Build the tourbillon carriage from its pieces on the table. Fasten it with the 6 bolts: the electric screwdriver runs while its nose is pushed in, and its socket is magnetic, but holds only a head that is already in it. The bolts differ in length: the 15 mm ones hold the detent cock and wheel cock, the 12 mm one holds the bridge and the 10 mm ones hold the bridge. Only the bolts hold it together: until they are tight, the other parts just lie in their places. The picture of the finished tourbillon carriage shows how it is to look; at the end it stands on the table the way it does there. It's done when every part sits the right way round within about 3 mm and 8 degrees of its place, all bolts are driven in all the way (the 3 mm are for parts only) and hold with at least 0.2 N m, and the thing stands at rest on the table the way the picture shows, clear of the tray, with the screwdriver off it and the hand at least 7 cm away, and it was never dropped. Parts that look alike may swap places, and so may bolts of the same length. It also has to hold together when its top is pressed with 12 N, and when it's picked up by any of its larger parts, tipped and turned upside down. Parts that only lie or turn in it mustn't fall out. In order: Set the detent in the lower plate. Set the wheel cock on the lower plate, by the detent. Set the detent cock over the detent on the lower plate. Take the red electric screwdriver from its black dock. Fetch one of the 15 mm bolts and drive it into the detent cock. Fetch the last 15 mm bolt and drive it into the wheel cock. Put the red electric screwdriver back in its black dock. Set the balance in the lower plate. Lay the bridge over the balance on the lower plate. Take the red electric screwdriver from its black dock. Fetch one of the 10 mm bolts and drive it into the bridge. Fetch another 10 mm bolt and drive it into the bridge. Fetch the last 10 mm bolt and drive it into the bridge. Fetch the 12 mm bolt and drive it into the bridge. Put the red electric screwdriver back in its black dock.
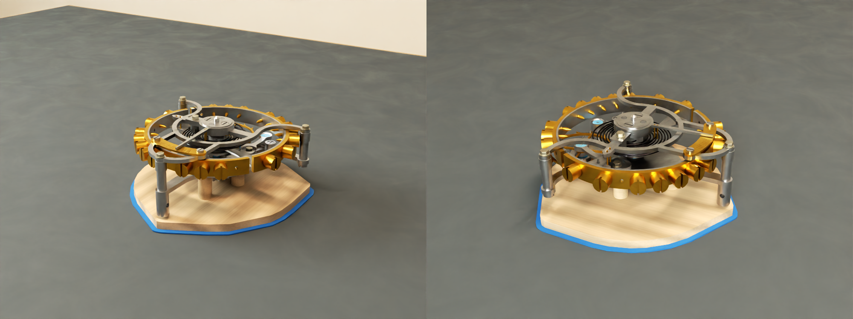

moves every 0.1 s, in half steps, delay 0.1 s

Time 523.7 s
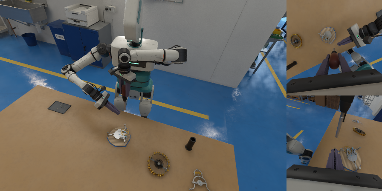C544 R476713425576562482479498402002e373679489 L483665424500600500420500561035e557601439

R524498496 L501508503
R507500500 L499506502
L500504500
L500502500
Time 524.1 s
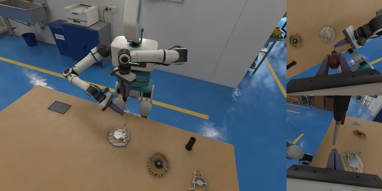C544 R481713424577561482478500402002e375680488 L483667425500600500420500561035e557601439

L500502500
hold
hold
hold
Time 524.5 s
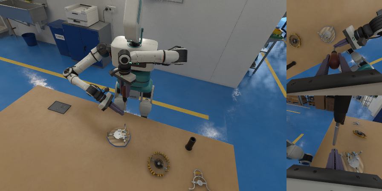C544 R481713424577561482478500402002e375680488 L483668425500600500420500561035e557602439

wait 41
L500500500
L497506498500502500500
L493512496
L493512493500502500500
L496510495
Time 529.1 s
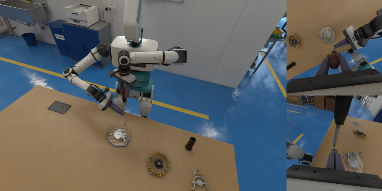C544 R481713424577561482478500402002e375680488 L482670424500600500421500561035e556602438

L498508499500502500500
L500506500
L501504498500502500500
hold
